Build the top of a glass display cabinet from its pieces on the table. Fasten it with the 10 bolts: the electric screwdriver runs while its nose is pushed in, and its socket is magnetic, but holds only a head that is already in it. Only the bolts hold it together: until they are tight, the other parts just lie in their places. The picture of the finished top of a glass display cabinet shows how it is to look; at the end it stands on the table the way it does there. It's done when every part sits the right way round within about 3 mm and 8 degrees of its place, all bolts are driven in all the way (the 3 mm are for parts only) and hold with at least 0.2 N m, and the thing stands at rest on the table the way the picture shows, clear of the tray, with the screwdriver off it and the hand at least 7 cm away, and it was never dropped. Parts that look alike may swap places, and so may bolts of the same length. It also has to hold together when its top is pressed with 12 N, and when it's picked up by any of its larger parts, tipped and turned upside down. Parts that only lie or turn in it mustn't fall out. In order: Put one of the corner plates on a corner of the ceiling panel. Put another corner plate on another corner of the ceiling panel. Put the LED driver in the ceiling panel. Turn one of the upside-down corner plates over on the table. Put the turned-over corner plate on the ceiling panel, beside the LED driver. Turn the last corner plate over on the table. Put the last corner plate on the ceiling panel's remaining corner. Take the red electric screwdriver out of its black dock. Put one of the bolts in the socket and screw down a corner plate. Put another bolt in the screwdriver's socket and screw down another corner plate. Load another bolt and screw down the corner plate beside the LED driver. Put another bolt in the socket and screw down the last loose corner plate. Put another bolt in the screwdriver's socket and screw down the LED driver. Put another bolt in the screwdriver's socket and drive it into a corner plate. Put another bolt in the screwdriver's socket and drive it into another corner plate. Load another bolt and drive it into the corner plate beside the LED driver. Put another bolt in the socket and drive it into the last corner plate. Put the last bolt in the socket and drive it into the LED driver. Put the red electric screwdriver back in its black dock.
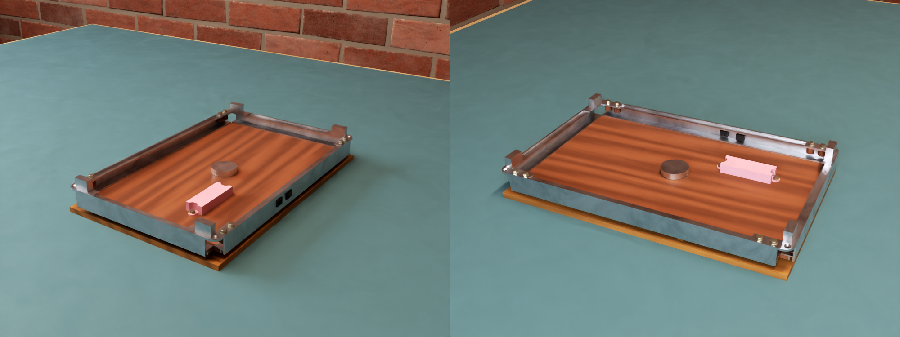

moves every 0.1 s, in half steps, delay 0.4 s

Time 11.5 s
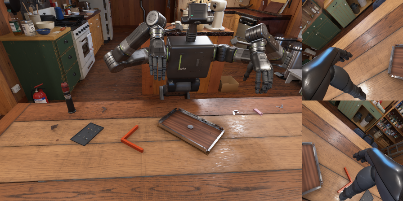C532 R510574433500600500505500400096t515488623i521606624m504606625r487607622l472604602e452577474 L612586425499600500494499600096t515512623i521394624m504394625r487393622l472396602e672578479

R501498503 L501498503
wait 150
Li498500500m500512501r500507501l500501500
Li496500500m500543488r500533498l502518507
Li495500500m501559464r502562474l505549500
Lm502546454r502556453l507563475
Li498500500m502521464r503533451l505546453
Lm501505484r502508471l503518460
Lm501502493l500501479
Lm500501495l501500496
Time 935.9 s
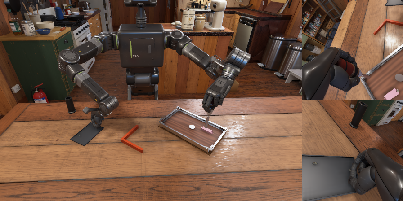C532 R422659436481597486442500582000t517542605i520552606m506543571r490540563l479540556e396573462 L564603406500600501576499565027t515474624i524433625m505432625r490457556l478458551e592593486

R501498503m500500497l500501498
R501492503t503515490i503486491m500500497r500501498l500501498
R501486503r500501498l500501498
R498476504m500501498
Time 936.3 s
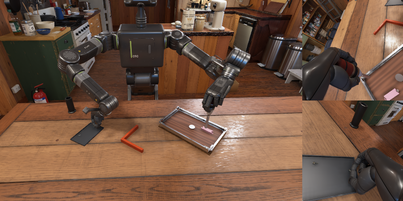C532 R422659436481597486442500581000t517542605i520551607m506544567r490540560l479540554e396573462 L564603406500600501576499565027t515474624i524433625m505432625r490457556l478458551e592593486

R498468504t503516490r499501499
R499466502m500501499r499501499
R499470502i503486490r499501499
R499482502
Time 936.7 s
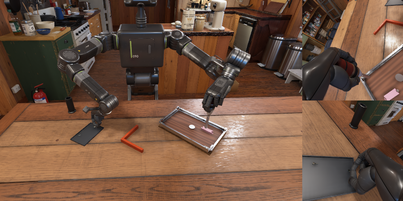C532 R423657436481597486442500582000t517542606i519551607m507544564r490542557l479541551e396573462 L564603406500600501576499565027t515474624i524433625m505432625r490457556l478458551e592593486

Rt503516489i503485490
Rr500501500
hold
hold
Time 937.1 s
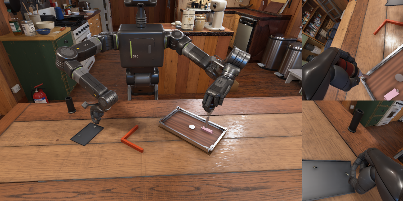C532 R423651437481597486442500581000t517542606i519551607m507545563r490542556l478542551e394570463 L564603406500600501576499565027t515474624i524433625m505432625r490457556l478458551e592593486

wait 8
R499492502
R497470501502500496500
R501448498505500494500i503486490
R513432491508500488500t502509493i502492494m500500503r500499502l500499501
R527432484511500481500t501498498i500502498m500500506r500497506l501498505e508470497
R539440479515500478500t501491501i499509501m500499509r500498508l500499505
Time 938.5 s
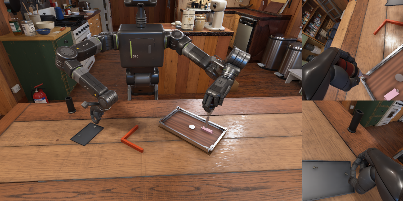C532 R423651437481597486442500582000t517542606i520551607m507545563r490543556l478542551e394569463 L564603406500600501576499565027t515474624i524433625m505432625r490457556l478458551e592593486

R542456478515500478500i499510501m500499505r500499507l500499504
R532482484511500485500m500500502r500500504
R516500490506500492500t500497500m500500502r500500502l500500502
R505506498m500500504
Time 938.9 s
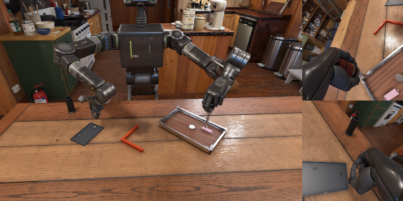C532 R426640435489599491442501582000t517541605i519552607m507544565r490542558l478541552e393564464 L564603406500600501576499565027t515474624i524433625m505432625r490457556l478458551e592593486

R501502503499500497500r500500501
R498500504l501500501
Lm501516493
hold
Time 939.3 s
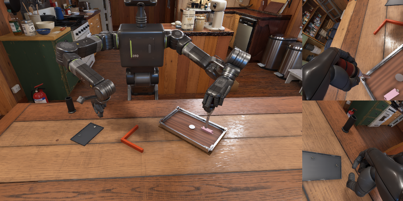C532 R432635432499600500442500582004t518533607i518561608m507544571r490541565l478540557e397563462 L564603406500600501576499565027t515474624i524433625m505432625r490457556l478458551e592593486

Rl500499501
hold
Lt504465486
hold
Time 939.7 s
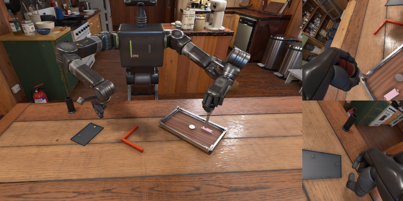C532 R433635432500600499442501582005t518533606i518562608m507544575r490541566l479540558e397564462 L564603407500600501576499565027t515474624i524433625m506432625r490457556l478458551e592593486

Lm499516494
hold
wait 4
R499498502
hold
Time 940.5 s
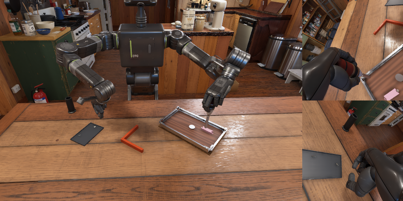C532 R433635431500600499442501582005t518533606i518562608m507544575r490540566l478539559e397564462 L564603406500600501576499565027t515474624i524433625m507431625r490457556l478458551e592593486

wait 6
Lm499516493
hold
Lt505466486
Lt505465486
hold
hold
hold
hold
hold
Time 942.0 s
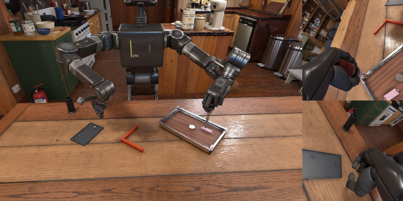C532 R433635431500600499442501582005t518533606i518562608m507544575r490540566l478539559e397564462 L564603406500600501576499565027t516474624i524433625m506432625r490457556l478458551e592593486

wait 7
Lt503465486
hold
hold
hold
Lt504465486
hold
hold
R496500503500498500500
R492510507496492503500
R485520513495486506500
R479532516490480511500
R473536518488476512500
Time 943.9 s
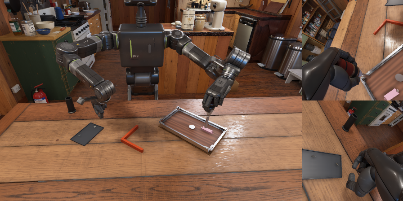C532 R433635431500600499442501582005t518533606i518562608m507544575r490540566l478539559e397564462 L564603406500600501576499565027t516474624i524433625m506432625r490457556l478458551e592593486

R473538520488474512500
R474536521488476512500e489502504
R478532518489478510500
R480526515491482509500
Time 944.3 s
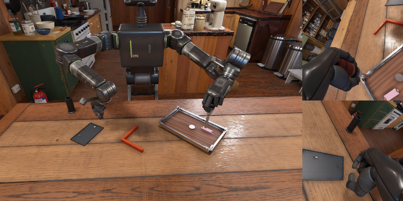C532 R430639433496600496436501576005t518533606i518562608m507544575r490540566l478539559e395565462 L564603406500600501576499565027t516474624i524433625m506432625r490457556l478458551e592593486

R484520510492486507500
R487516509495488506500
hold
hold
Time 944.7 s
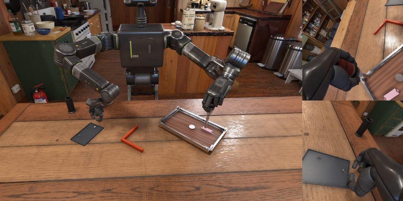C532 R425647436490599486423501564005t518533606i518562608m507544575r490540566l478539559e393566463 L564603406500600501576499565027t516474624i524433625m506432625r490457556l478458551e592593486

Li497518494
hold
hold
hold
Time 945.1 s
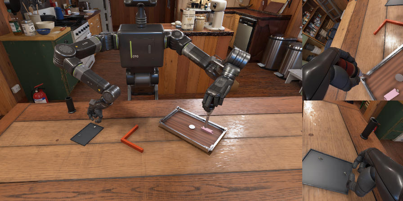C532 R423650437487597482418500558005t518533606i518562608m507544575r490540566l478539559e392567464 L564603406500600501576499565027t516474624i524433625m506432625r490457556l478458551e592593486

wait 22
R496508498
R493522492500498500500
R494534490
R498534495498498499500
R500524500
hold
